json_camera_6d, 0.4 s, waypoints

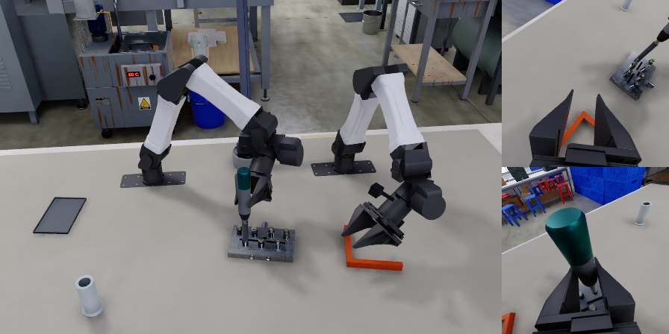R -18 81 1062, -30 84 -46, -94 -18 28, 31. L 230 163 1038, -68 73 9, -44 -50 75, 40. Camera 847, -1 -81 -58
{"right": {"position": [-0.018, 0.081, 1.062], "rotation": [-0.148, -0.516, -0.843, -0.943, -0.185, 0.278], "gripper": 0.031}, "left": {"position": [0.230, 0.163, 1.038], "rotation": [-0.588, -0.466, -0.660, -0.441, -0.499, 0.746], "gripper": 0.040}}

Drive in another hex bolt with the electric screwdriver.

{"right": {"position": [-0.018, 0.080, 1.061], "rotation": [-0.151, -0.512, -0.846, -0.941, -0.186, 0.281], "gripper": 0.021}, "left": {"position": [0.230, 0.164, 1.038], "rotation": [-0.590, -0.466, -0.659, -0.440, -0.499, 0.747], "gripper": 0.040}}
